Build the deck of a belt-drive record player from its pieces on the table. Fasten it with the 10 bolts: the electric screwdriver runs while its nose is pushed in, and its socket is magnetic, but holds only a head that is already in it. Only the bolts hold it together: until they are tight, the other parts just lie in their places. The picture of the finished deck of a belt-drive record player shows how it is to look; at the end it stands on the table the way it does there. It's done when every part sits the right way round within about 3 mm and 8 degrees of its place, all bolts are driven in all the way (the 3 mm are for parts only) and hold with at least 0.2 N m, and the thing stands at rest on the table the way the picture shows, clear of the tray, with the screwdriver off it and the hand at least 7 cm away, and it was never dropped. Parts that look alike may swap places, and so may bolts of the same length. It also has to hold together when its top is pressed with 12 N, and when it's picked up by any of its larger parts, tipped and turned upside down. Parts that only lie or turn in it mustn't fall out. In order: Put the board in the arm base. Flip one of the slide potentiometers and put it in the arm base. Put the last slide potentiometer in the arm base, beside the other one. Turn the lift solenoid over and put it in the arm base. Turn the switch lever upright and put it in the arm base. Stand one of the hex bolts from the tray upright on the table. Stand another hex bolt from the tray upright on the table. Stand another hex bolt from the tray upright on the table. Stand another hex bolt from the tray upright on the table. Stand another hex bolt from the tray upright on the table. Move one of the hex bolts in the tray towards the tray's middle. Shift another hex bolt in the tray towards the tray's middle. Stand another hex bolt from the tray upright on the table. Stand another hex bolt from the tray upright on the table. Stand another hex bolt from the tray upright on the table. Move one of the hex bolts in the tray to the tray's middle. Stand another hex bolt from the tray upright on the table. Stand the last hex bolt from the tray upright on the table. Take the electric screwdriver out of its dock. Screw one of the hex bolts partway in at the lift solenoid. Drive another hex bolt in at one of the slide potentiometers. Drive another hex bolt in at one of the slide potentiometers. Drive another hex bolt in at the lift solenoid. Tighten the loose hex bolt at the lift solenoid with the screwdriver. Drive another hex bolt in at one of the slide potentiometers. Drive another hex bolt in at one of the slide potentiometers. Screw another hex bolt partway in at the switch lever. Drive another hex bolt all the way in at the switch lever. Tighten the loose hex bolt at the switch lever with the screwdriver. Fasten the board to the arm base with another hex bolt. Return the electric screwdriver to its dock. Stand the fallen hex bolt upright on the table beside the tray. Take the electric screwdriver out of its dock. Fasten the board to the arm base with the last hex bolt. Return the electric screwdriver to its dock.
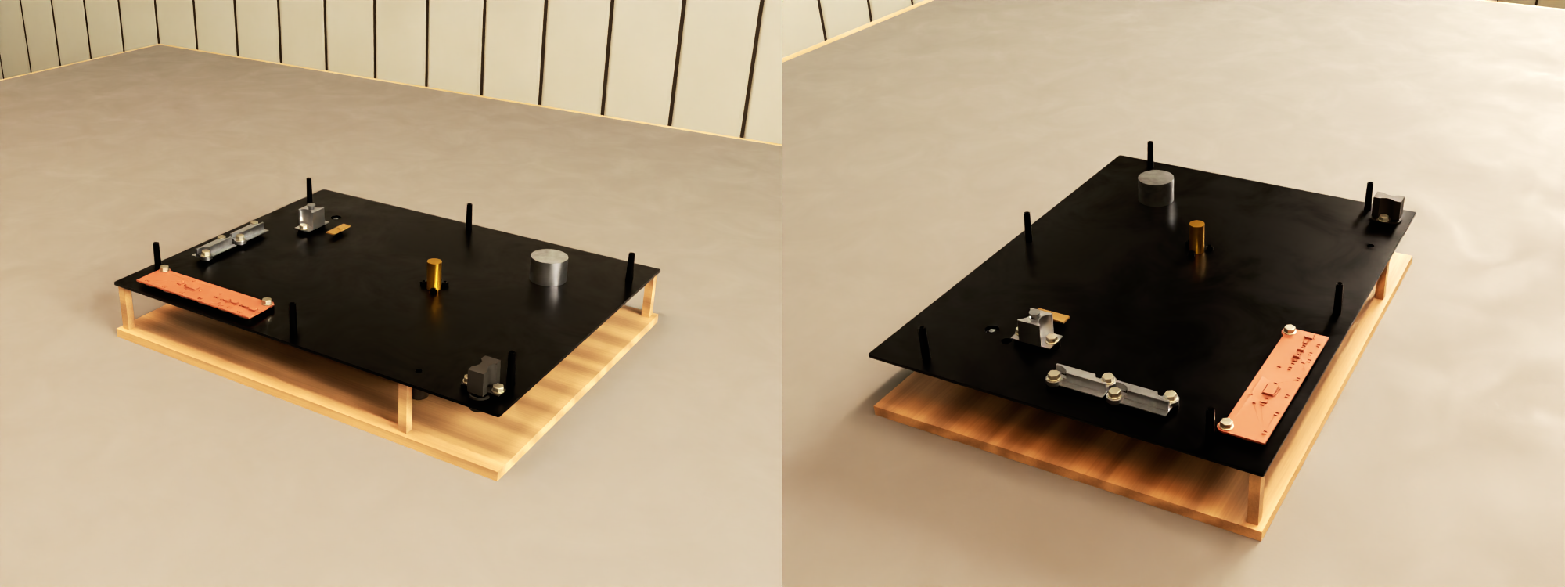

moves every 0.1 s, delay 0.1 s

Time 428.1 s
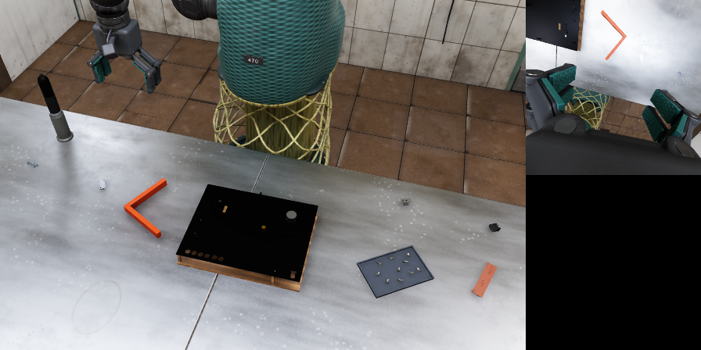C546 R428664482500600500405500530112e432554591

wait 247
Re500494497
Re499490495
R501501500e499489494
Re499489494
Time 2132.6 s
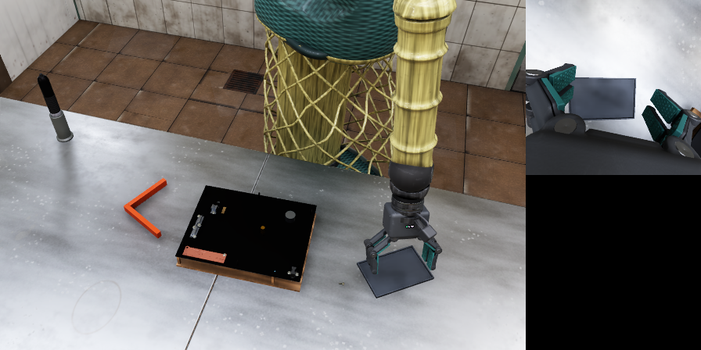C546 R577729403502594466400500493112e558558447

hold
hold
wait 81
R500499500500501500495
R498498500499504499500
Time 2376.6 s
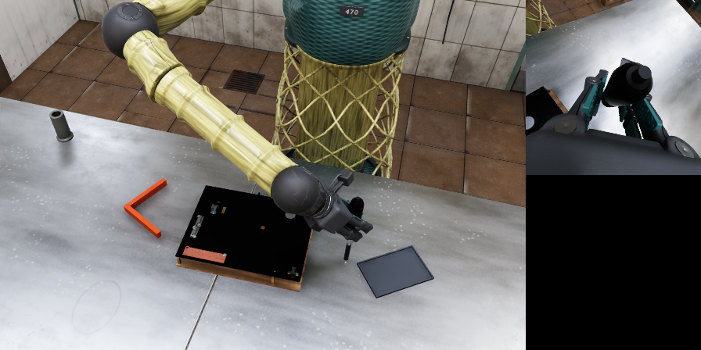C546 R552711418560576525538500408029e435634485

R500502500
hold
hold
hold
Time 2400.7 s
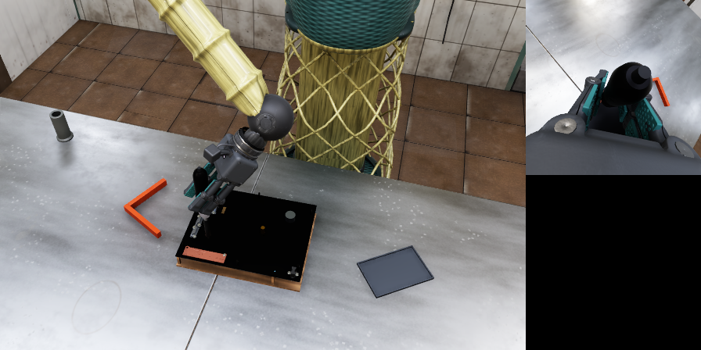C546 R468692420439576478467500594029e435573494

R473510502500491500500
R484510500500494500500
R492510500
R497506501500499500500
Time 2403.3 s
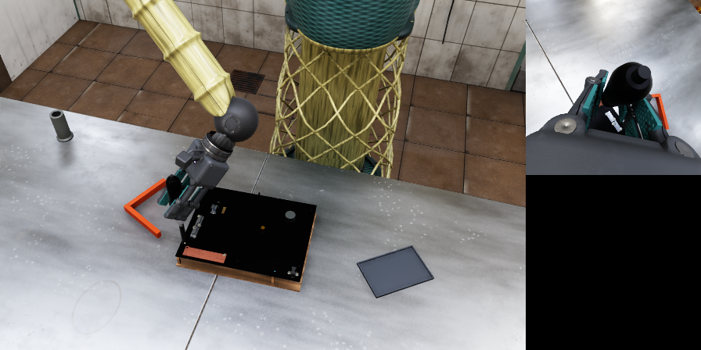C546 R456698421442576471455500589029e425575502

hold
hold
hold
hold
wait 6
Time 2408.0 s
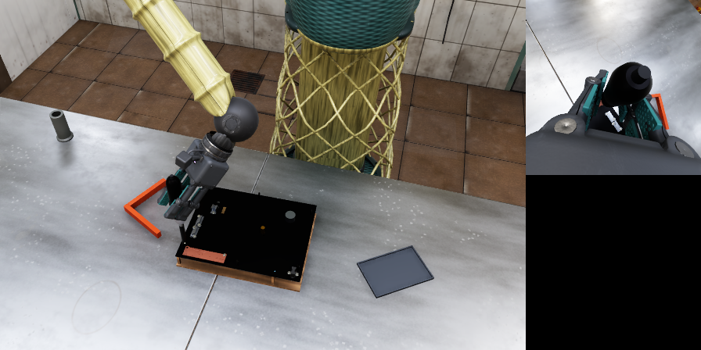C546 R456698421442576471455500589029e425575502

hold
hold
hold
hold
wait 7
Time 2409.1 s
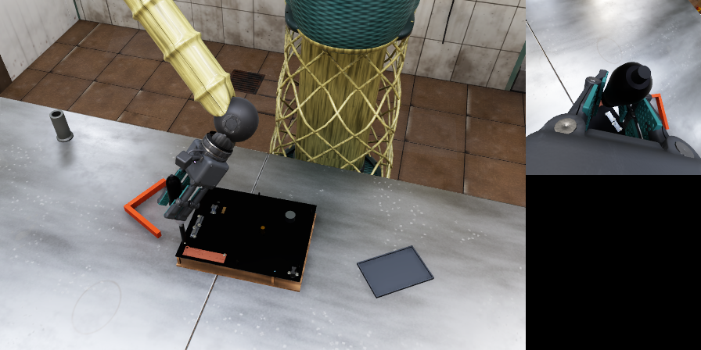C546 R456698421442576471455500589029e425575502

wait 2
R501499500
R502501499
R504502499
R504503499
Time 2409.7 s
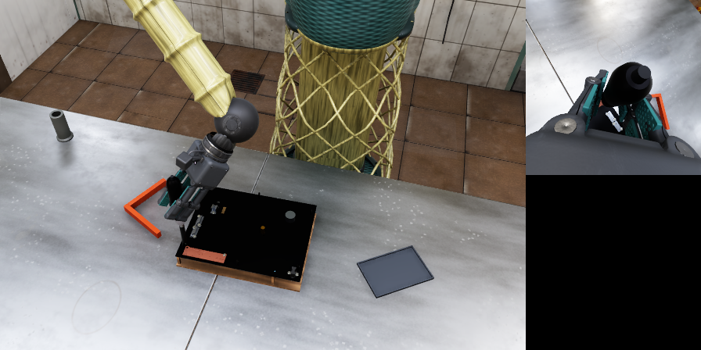C546 R457699421442576471455500589029e425575501

R502503500
R501503501
R501502501
R501501500
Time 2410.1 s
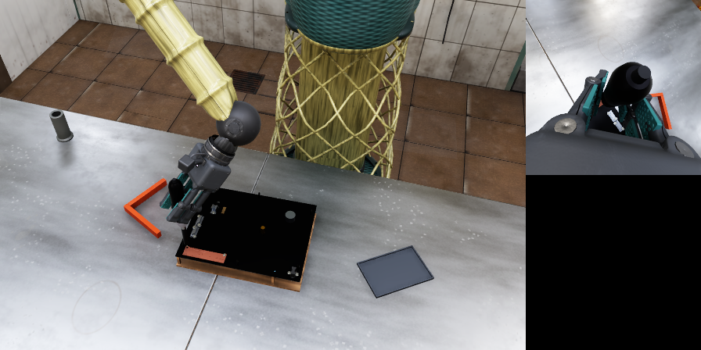C546 R457700421442576471455500589029e426576500

R501500500
R500500500
R500500501
R500501501
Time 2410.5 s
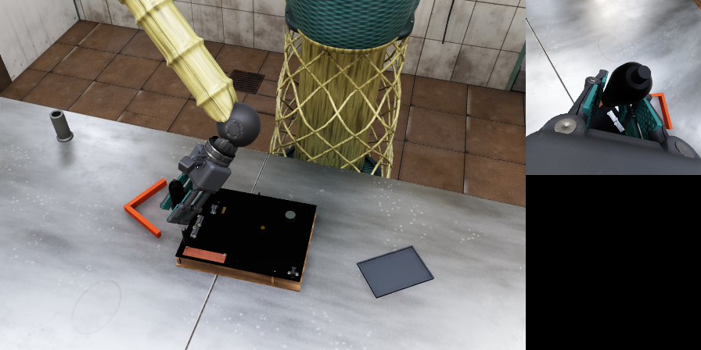C546 R457701420442576471455500589029e426577500

hold
R501501500
hold
R501501500
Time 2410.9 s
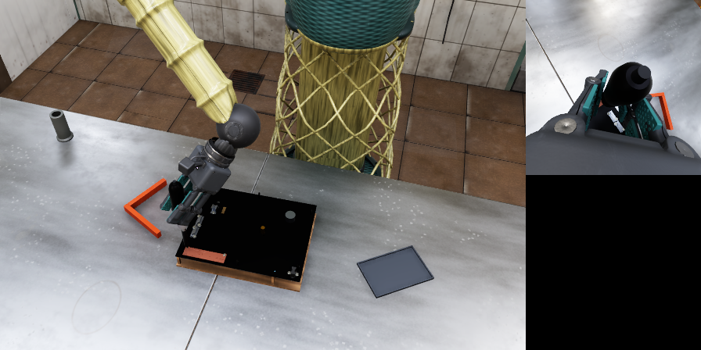C546 R457702421442576471455500589029e426577500

hold
R500501500
R500501501
hold
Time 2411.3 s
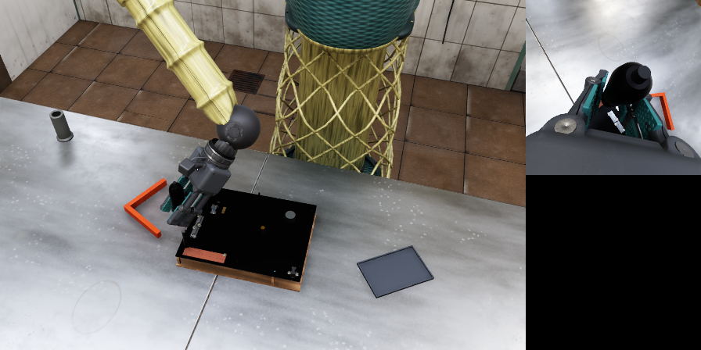C546 R457703420442576471455500589029e426578499

R501499500
hold
hold
R500499501
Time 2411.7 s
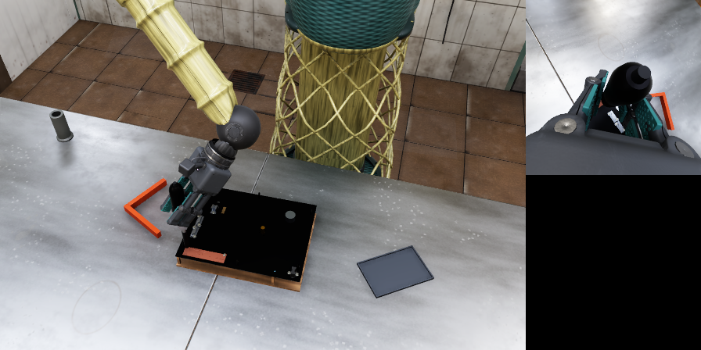C546 R457703420442576471455500589029e427578499

hold
hold
hold
hold
R500500501
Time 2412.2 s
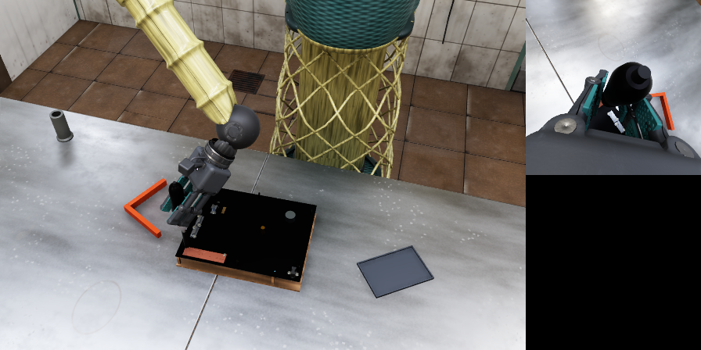C546 R457703420442576470455501589029e426578499

hold
hold
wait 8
R499500500
hold
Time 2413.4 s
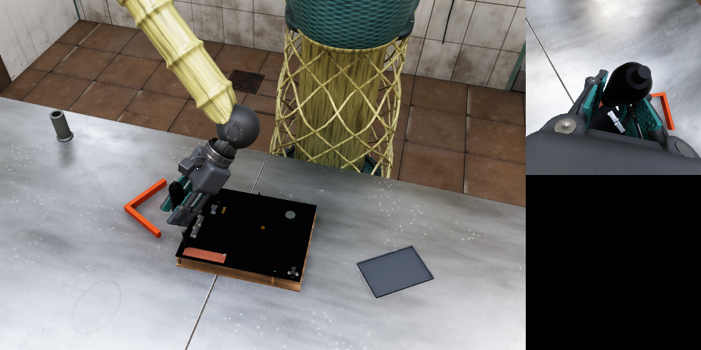C546 R457703421442576470455501589029e426578499

R500500499
R501500499
hold
R502501501
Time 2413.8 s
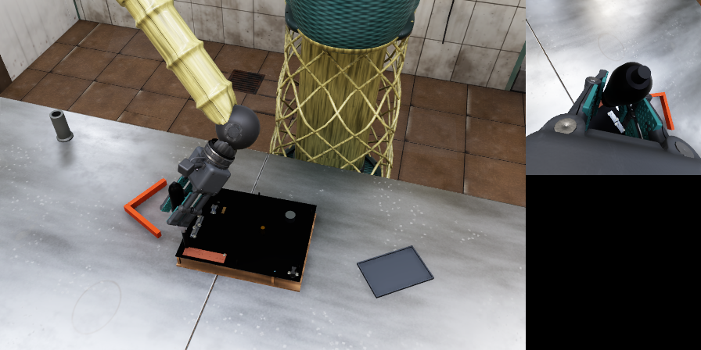C546 R457703420442576471455500589029e426578499

hold
R501501502
R499501502
hold
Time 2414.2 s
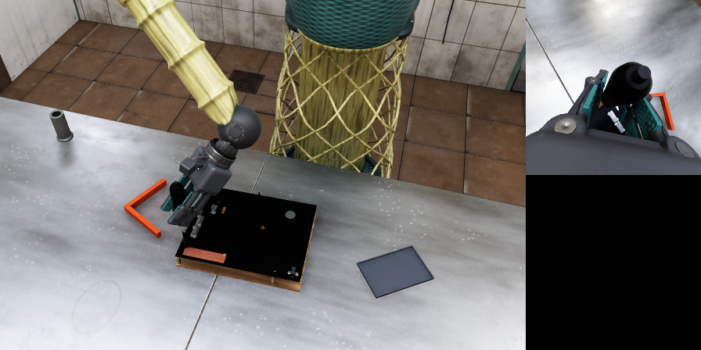C546 R457703421442576470455501589029e427578499

R498500501
R499500500
hold
R500501499
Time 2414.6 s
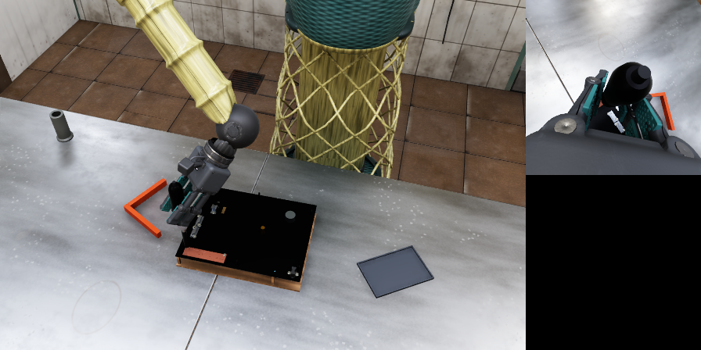C546 R457703421443576470455501589029e426578500

R501501499
hold
hold
R500503500
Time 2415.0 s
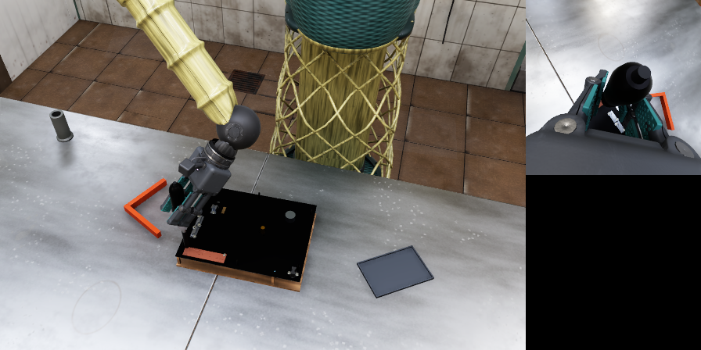C546 R457703420442576471455500589029e427578499

R500504500
R500504500
hold
hold
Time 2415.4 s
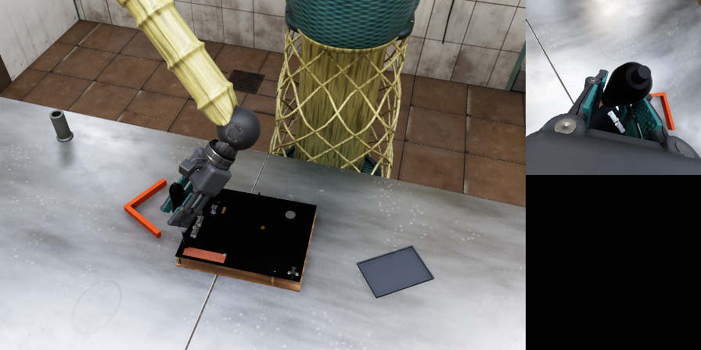C546 R457703420442576471455500589029e427578499

R499502500
hold
hold
hold
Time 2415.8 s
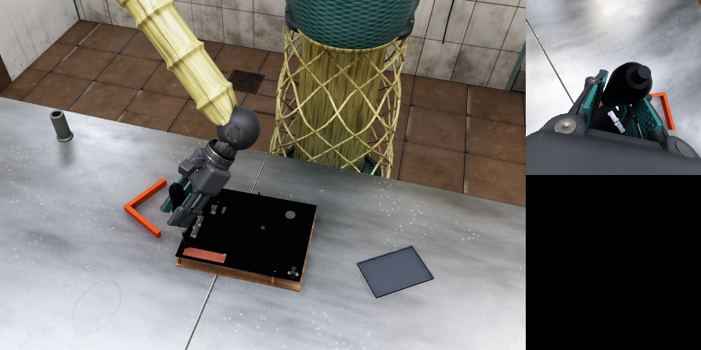C546 R457703420442576471455501589029e426578499

hold
hold
hold
R500502500
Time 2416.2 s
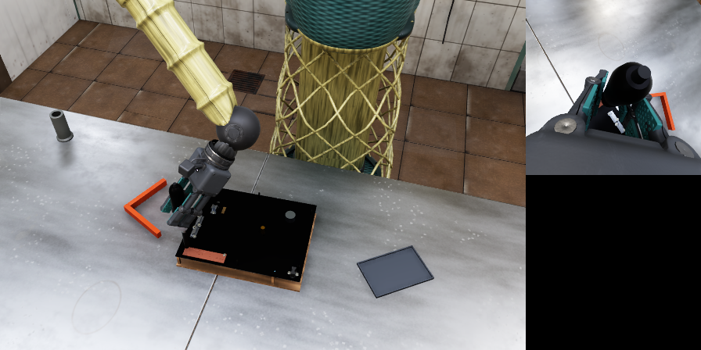C546 R457703420442576471455500589029e427578499

hold
hold
hold
hold
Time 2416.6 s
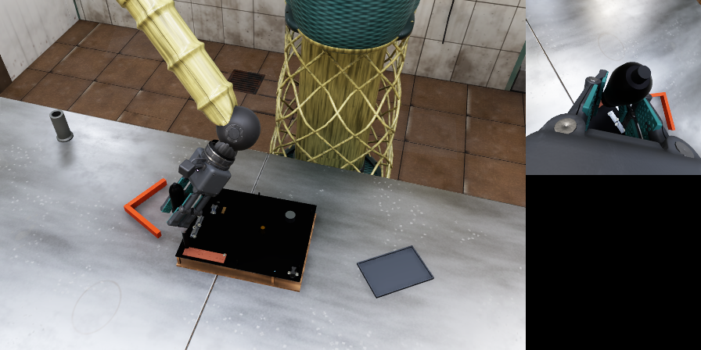C546 R457703420442576471455500589029e427578499

hold
hold
R500503500
hold
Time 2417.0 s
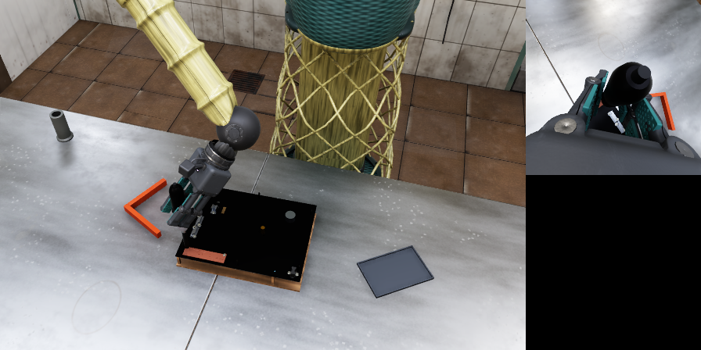C546 R457703420442576471455500589029e427578499

hold
hold
hold
hold
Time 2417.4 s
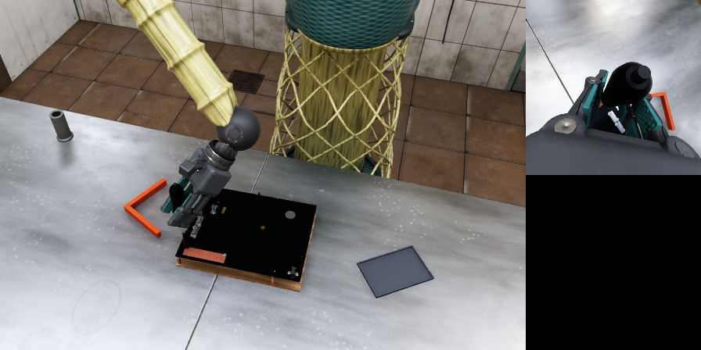C546 R457704420442576471455500589029e427578499

hold
R500503500
hold
hold
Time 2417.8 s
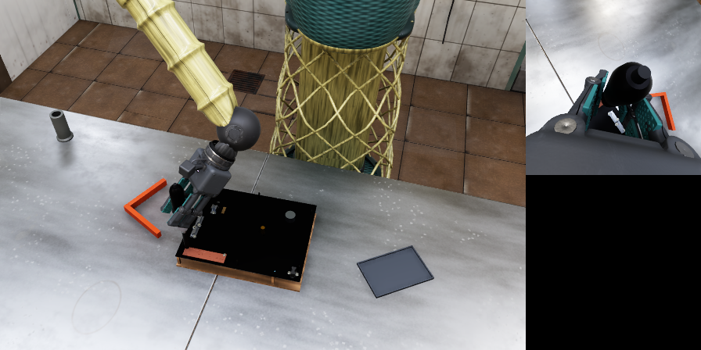C546 R457704420442576471455500589029e427578499

hold
hold
R500503500
hold
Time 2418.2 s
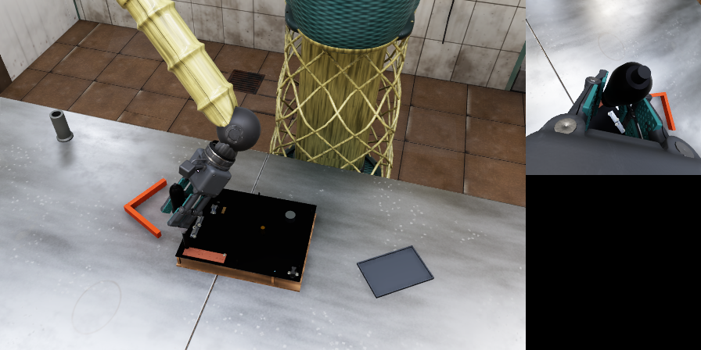C546 R457704420442576471455500589029e427578499

hold
hold
hold
hold
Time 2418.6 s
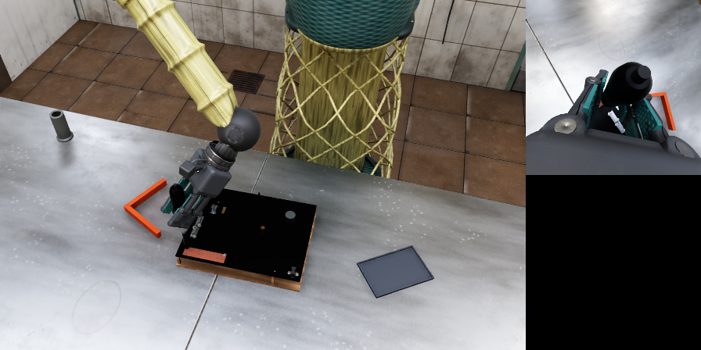C546 R457704420442576471455500589029e427578498

R499503500
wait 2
R500502500
hold
R500503500
hold
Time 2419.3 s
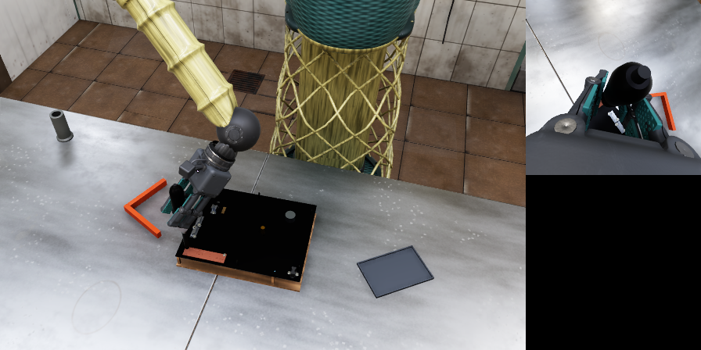C546 R457704420442576471455500589029e427579498

hold
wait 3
Re563447474
hold
hold
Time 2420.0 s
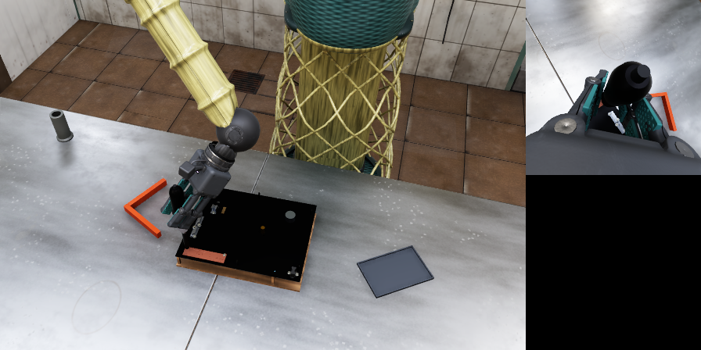C546 R457705420443576470454501589029e432574496

hold
R499501500501500500500
R499498498502500500500
R503498494505500504500
